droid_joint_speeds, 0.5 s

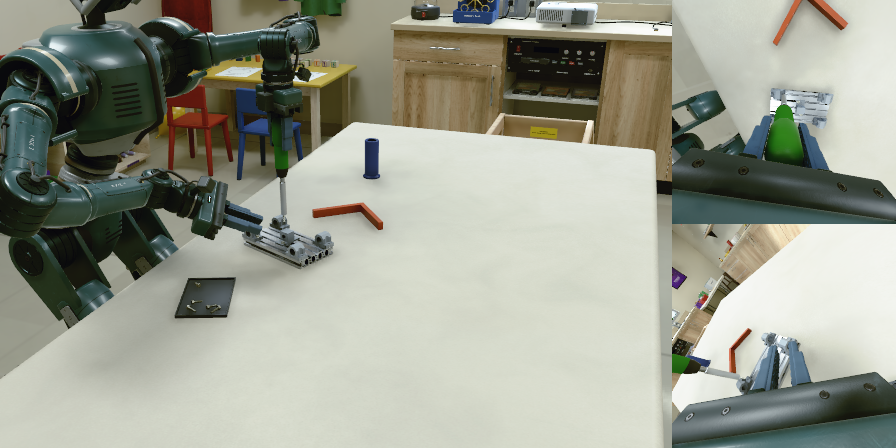R joints 64 54 -104 135 -12 -51 -65, 409 -71 114, 73 51 -44, 31 -83 -46, 15. L joints 97 38 -87 117 99 -95 -41, 380 117 225, 0 0 -100, 87 -50 0, 36. Torso joints 357. Base. Camera 1052 -1245 682, -34 85 -39, 93 37 -1

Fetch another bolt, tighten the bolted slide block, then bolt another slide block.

[0.16, -0.04, 0.11, 0.09, 0.83, -0.41, 0.08, 0.87, -0.02, 0.00, -0.01, 0.01, -0.02, 0.01, 0.01, 0.76, 0.000, 0.000, 0.000, 0.000]
